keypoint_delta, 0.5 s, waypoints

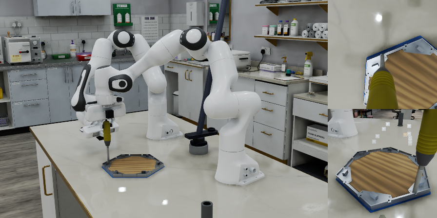R -307 602 1951, 62 26 -74, -77 0 -64, 2. L -286 506 1808, 0 100 -1, 82 0 57, 34. Camera 707, 0 23 97, 100 2 0

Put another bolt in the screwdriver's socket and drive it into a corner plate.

R500500500497500497504500503 L500501500494501496506501504
